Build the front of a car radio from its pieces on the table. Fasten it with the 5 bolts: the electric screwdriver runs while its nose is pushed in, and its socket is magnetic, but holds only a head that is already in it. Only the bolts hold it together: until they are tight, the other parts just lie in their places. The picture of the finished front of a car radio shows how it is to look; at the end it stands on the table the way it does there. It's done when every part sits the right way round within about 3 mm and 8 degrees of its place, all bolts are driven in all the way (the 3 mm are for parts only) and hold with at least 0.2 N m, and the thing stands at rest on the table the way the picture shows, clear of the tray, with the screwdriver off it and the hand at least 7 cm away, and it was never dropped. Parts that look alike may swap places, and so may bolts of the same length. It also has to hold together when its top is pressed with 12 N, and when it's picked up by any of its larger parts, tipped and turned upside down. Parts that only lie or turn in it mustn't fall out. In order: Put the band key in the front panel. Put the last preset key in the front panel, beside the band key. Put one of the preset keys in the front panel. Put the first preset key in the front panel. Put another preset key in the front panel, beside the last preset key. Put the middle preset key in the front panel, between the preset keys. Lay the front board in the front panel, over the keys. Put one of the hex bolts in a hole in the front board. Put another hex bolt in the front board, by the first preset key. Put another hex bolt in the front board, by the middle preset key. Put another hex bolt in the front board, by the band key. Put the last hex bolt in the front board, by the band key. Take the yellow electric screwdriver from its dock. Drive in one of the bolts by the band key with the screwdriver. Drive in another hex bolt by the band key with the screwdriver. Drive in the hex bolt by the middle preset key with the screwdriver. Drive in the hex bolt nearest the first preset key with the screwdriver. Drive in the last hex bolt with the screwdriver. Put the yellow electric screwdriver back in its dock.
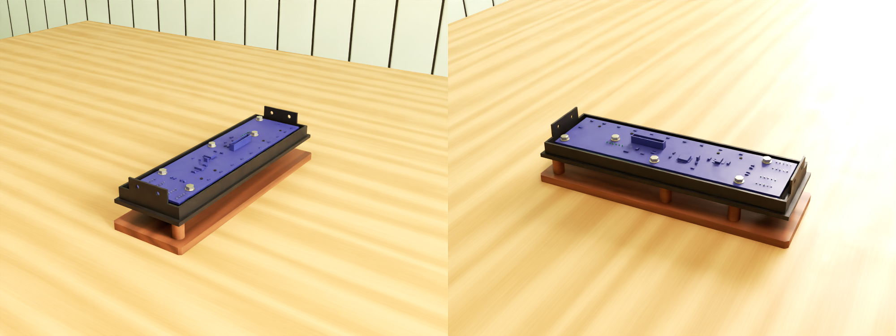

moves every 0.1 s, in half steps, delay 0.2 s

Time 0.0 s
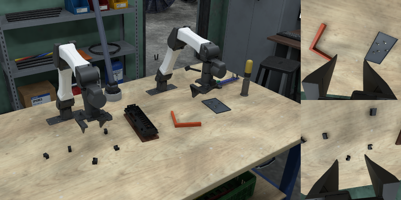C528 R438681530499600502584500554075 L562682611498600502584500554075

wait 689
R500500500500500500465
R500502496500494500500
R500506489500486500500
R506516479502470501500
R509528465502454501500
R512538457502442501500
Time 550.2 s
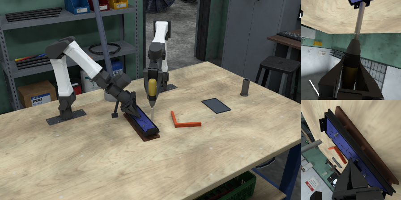C528 R486702574562578503423561517000 L501654555484535408599504485036

L485430484463530512500
L485436488463532512500
L486442492464534510500
L487448500465536508500
L489452507466534506500
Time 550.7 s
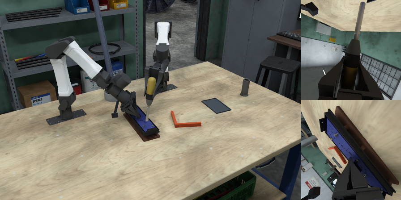C528 R486702574562578503423561517000 L498653555462525411592511464036

L492458510466530504500
L493464506469522503500
L496464500471516502500
L498462495
L498456493
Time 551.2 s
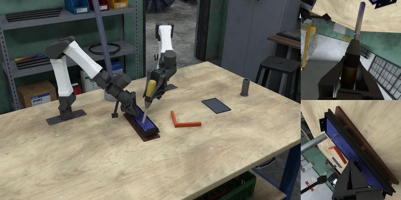C528 R486702574562578503423561517000 L496658559441515420581513443036

L499450491
hold
hold
hold
hold
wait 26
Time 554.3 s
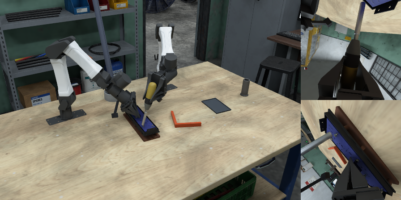C528 R486702574562578503423561517000 L496660559440514421580513441036

hold
hold
hold
hold
hold
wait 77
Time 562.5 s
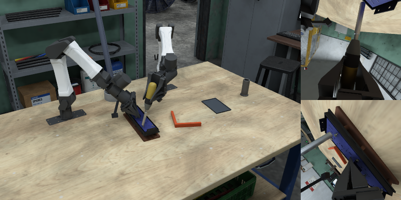C528 R486702574562578503423561517000 L496660559440514421580513441036

hold
hold
hold
hold
hold
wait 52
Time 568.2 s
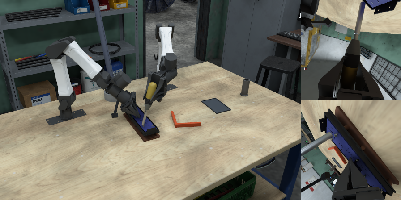C528 R486702574562578503423561517000 L496660559440514422580513441036

hold
hold
hold
hold
hold
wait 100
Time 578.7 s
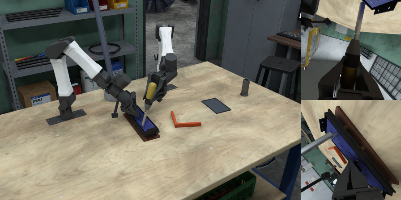C528 R486702574562578503423561517000 L496660559440514422580513441036

hold
hold
hold
hold
hold
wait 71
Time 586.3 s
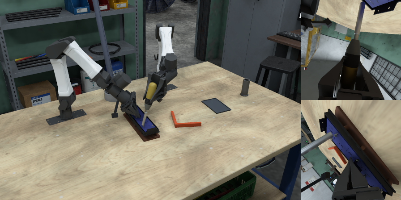C528 R486702574562578503423561517000 L496660559440514422580513441036

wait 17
L497440490477502498500
L495440490478502496500
L494440487479500492500
L489436485480502490500
L484432485478502490500
L483432483480502490500
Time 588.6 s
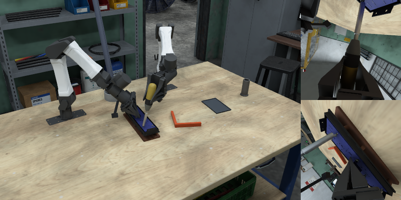C528 R486702574562578503423561517000 L495661559440518422580512442036

L483434483481500488500
L484432481481500488500
L484434479481500488500
L482434478481502488500
L482436478480502490500
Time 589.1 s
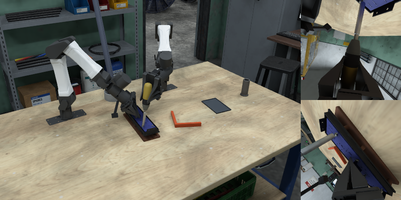C528 R486702574562578503423561517000 L492661558442526422581506442036

L482438480482502491500
L486440482481500493500
L490442481
L496450483479502499500
L500462487485500501500
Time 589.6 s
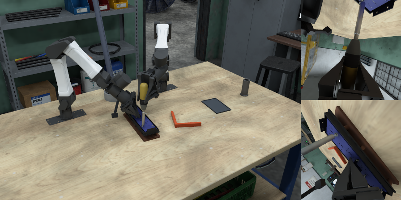C528 R486702574562578503423561517000 L489661557445534423582501442036

L499472491489500500500
L501480492492500499500
L504490495496498499500
L507502498499498497500
L506504500501498498500
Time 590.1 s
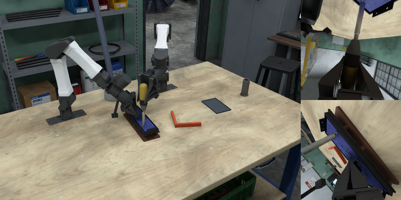C528 R486702574562578503423561517000 L490662557446535423582501443036

L506504500
hold
hold
hold
hold
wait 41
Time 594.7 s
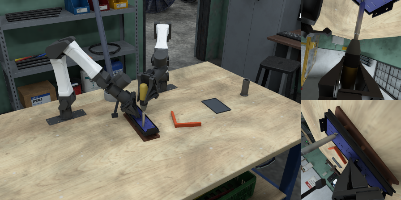C528 R486702574562578503423561517000 L490662557446535423582501443036

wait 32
L506504500
L501496498496500499500
L500486496494502500500
L501474492489500500500
L497462492485502501500
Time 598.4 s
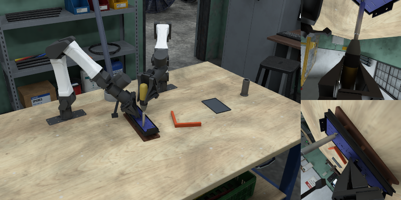C528 R486702574562578503423561517000 L489662557446534423582501443036

L500448487480502501500
L494438487478502500500
L494434487
L500432487476502502500
L500426487
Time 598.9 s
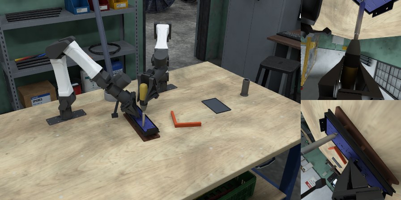C528 R486702574562578503423561517000 L489661557446534423582501442036

L497424490473504503500
L501422492470502506500
L504422495467502507500
L505426498466502506500
L505426498466504506500
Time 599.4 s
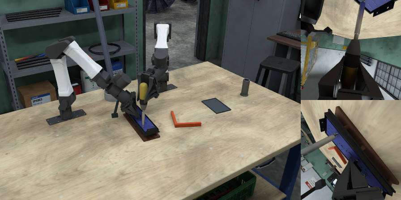C528 R486702574562578503423561517000 L490660558445531422582501443036

L503428499466504506500
L503428499466502506500
L504428501466502506500
L504426501467502507500
L504426501466502506500
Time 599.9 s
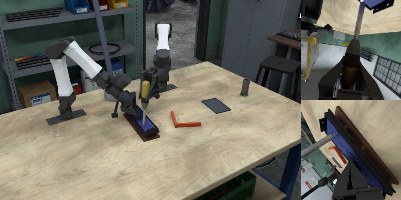C528 R486702574562578503423561517000 L491659560444524421582500442036

L504428501466504506500
L504428501466504506500
L503428499468502505500
L501428498469502503500
hold
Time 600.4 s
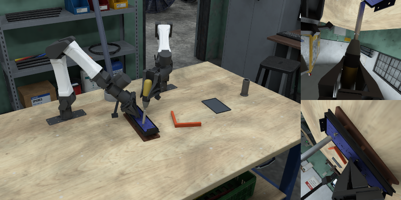C528 R486702574562578503423561517000 L493659563443515420581500442036

L500430496471502502500
hold
hold
hold
hold
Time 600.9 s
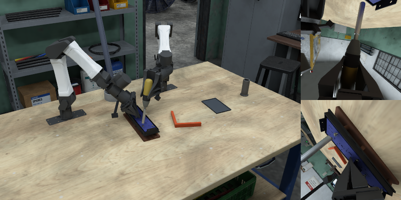C528 R486702574562578503423561517000 L493658563442512419581501442036

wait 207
L500432494
L501436496472502500500
L503440499470500501500
L502444501470500501500
L502446501470500501500
L503444499468502501500
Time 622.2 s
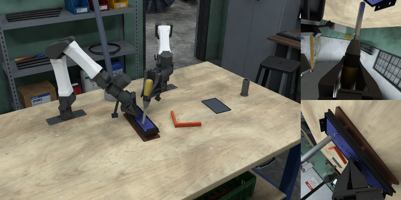C528 R486702574562578503423561517000 L494659564443510419582500442036

L503442497
L502442494
L498450493478500500500
L497460492483500500500
L499464491485500499500
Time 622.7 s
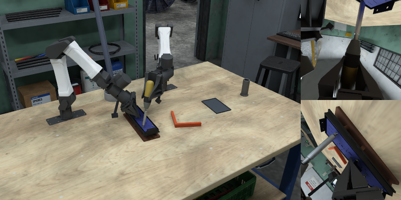C528 R486702574562578503423561517000 L494661565442507418582498442036

L498470489487500500500
L498476489489500500500
L497480490490500498500
L497482490490500498500
hold
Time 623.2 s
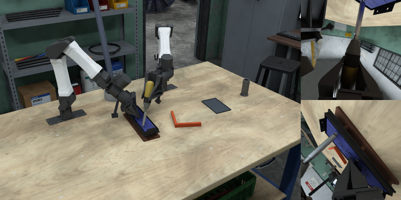C528 R486702574562578503423561517000 L493662565442507419581500442036

hold
hold
hold
L501482492
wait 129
L497470492487500500500
L492456493483502500500
L498452489481500499500
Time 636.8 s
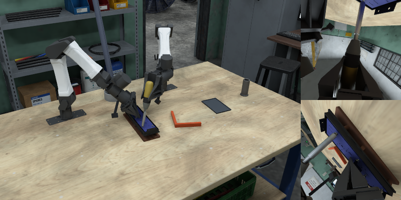C528 R486702574562578503423561517000 L493662565442506419581499442036

L508450486478496496500
L505456487482498497500
L497466492487500500500
L493472495489502500500
L498478495491500501500
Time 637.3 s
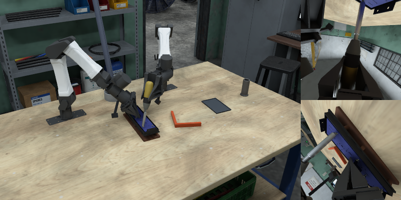C528 R486702574562578503423561517000 L493662565442507419582498442036

L498480495
hold
L498480495492502499500
hold
L495480496
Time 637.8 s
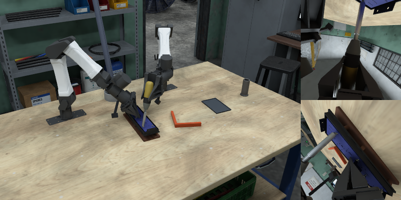C528 R486702574562578503423561517000 L493662565443507418582498442036

hold
hold
hold
hold
hold
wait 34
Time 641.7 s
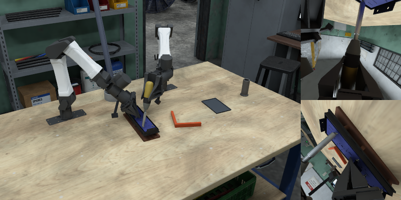C528 R486702574562578503423561517000 L493662565442507419582498442036

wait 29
L498480493494500500500
L498482471504500500500
L501484447516502497500
L499488434523502496500
L498488431522502493500
L499490434520502493500
L498492437518502492500
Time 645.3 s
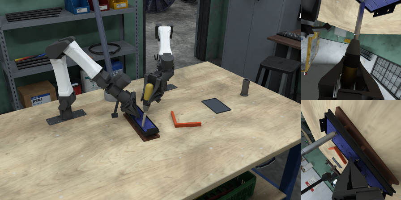C528 R486702574562578503423561517000 L493662558441522422581510442036

L500492444519502490500
L500494455519502490500
L505516474517500489500
L513542494515496489500
L518568509518494487500
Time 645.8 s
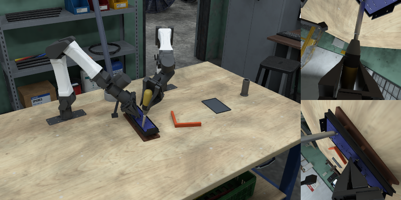C528 R486702574562578503423561517000 L492665549440545434579523444036

L521594519525494486500
L524598522526494486500
L522600526
L510602542521496484500
L503606561514496480500
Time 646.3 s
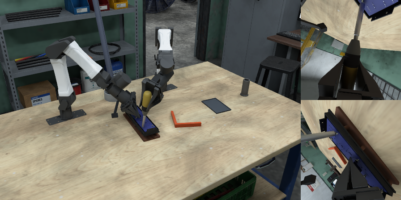C528 R486702574562578503423561517000 L492666549441546433580522445036

L496612578514498475500
L495620588517498477500
L500624579526496482500
L507626567
L510628557
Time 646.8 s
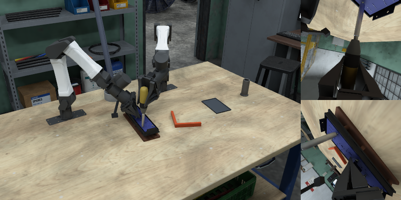C528 R486702574562578503423561517000 L489664556445537425581505442036

L511628555548498490500
hold
hold
L512628554
L512630554
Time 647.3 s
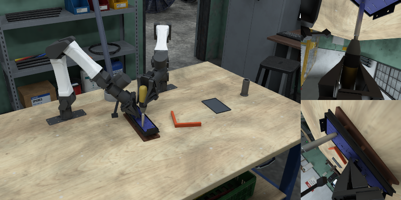C528 R486702574562578503423561517000 L488665557445536425581503442036

hold
L513630556
L513632556
hold
L511632555
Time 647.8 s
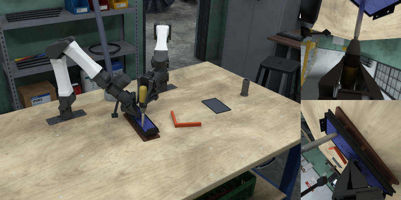C528 R486702574562578503423561517000 L489665557445536424582503442036

L511632555
hold
L513632556
L513634556552496492500
hold
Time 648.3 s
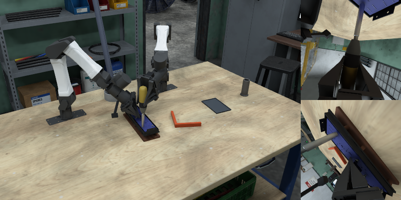C528 R486702574562578503423561517000 L488665557445536424581503442036

L513634556
hold
L510634557
hold
L515636557
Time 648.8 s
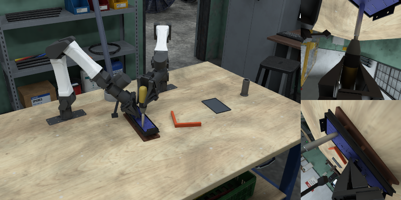C528 R486702574562578503423561517000 L488665557445536425581503442036

L512636558
hold
hold
hold
hold
